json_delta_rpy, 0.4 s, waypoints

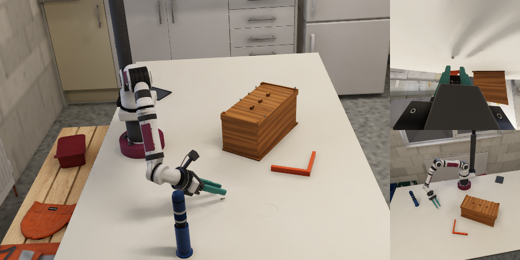R 302 -336 38, 70 41 -58, -50 87 2, 22. Camera 363 -1603 975, -8 87 -49, 100 5 -8

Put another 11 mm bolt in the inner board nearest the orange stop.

{"arm": {"position": {"x": -6.8, "y": -13.3, "z": -7.8}, "rotation": {"roll": 1.5, "pitch": -5.0, "yaw": -2.8}}}
